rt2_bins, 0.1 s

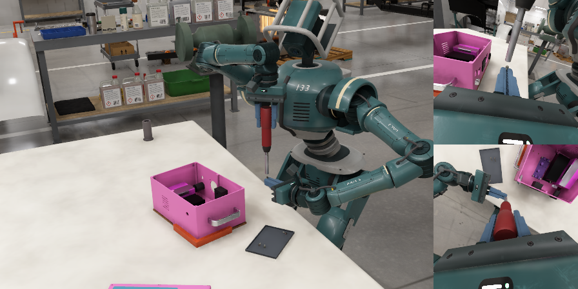R 350 119 325, 2 1 -100, 50 -87 0, 34. L 350 128 134, -9 -99 -9, -100 9 0, 2. Base. Camera 1348 1114 833, -58 -72 -38, -76 64 -5

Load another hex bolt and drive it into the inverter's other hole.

0 127 128 126 128 128 128 254 128 128 128 128 128 128 255 128 128 128
